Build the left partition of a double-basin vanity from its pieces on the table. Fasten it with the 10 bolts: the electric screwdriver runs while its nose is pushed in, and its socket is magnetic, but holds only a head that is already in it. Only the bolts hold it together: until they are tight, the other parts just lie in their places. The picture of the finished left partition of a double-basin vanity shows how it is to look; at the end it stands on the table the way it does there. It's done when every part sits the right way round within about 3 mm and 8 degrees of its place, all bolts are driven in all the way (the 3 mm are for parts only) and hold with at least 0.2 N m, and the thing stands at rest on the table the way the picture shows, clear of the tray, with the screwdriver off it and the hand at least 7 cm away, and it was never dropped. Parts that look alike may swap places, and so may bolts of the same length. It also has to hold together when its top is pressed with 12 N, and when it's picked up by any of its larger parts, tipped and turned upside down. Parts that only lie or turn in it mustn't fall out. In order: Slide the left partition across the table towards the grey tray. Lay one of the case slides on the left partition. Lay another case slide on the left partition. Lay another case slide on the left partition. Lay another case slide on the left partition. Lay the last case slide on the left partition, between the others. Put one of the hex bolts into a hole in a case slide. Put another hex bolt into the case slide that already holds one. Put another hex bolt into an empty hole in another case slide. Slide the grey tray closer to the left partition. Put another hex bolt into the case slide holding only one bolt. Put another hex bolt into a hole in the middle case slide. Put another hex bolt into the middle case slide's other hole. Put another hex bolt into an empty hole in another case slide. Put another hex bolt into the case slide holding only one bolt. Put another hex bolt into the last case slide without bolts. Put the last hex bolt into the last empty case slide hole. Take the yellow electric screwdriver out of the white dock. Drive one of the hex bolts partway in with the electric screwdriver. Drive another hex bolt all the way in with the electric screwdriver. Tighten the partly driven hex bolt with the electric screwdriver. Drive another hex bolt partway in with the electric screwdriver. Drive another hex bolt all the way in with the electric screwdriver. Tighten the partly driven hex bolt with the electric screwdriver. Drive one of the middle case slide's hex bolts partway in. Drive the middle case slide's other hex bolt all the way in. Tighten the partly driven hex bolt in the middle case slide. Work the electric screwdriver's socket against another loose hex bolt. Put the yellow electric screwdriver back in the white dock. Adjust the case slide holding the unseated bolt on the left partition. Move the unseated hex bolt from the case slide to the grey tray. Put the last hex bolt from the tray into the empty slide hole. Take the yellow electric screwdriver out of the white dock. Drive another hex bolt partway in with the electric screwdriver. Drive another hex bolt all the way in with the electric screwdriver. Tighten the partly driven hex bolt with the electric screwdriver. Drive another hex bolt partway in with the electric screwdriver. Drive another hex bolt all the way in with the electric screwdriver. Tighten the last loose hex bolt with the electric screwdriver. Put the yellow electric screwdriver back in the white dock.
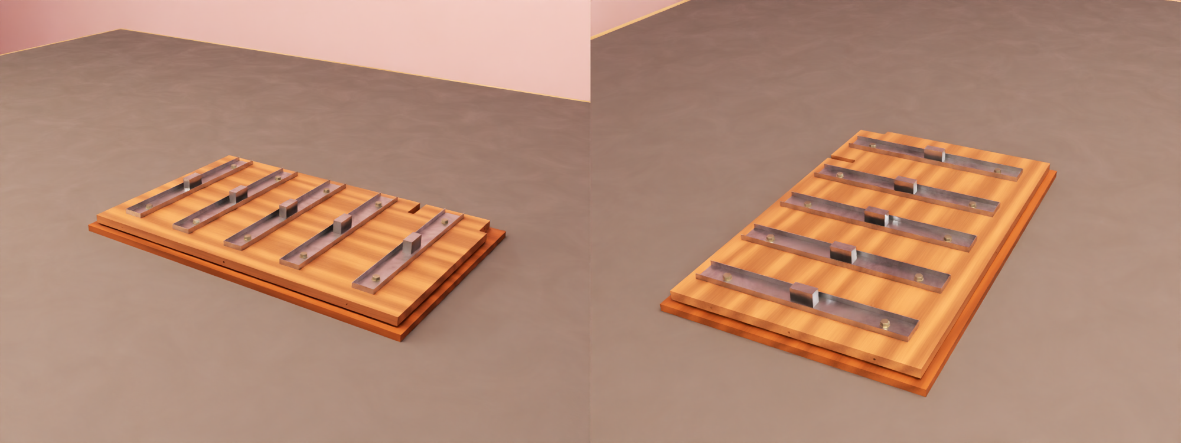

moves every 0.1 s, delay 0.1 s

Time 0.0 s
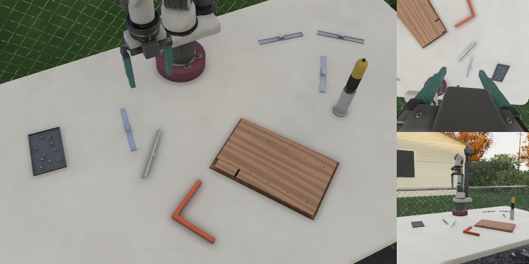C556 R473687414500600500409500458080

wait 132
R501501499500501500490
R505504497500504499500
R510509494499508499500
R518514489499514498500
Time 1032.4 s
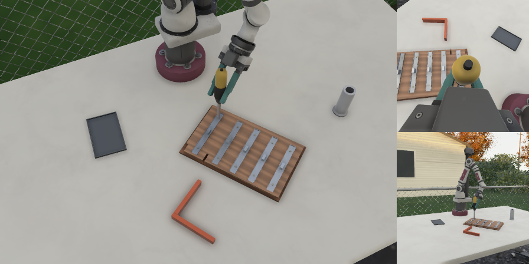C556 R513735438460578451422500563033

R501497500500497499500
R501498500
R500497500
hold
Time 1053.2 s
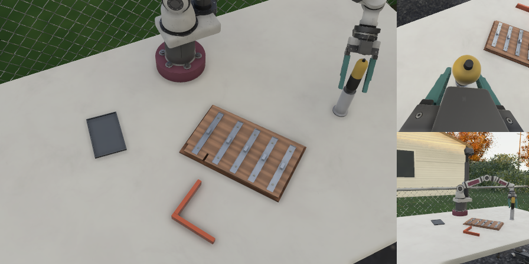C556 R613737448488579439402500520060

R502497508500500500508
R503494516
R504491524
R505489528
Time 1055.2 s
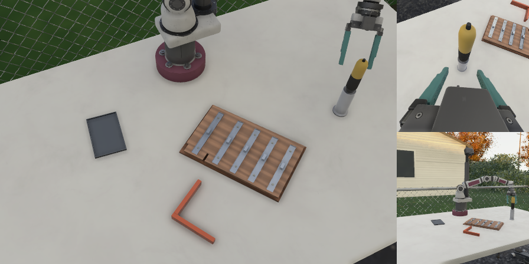C556 R616731465487579440402499520070

done
